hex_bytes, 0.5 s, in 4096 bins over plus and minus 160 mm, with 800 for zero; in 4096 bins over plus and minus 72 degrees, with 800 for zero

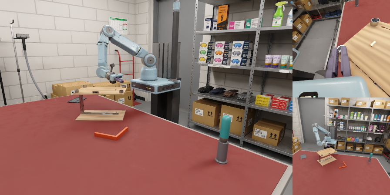R -176 233 1305, 77 27 -58, -60 0 -80, 7. Base. Camera 450, 0 26 97, 100 -1 0

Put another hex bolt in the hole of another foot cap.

7A78058FB800800800E47800800800
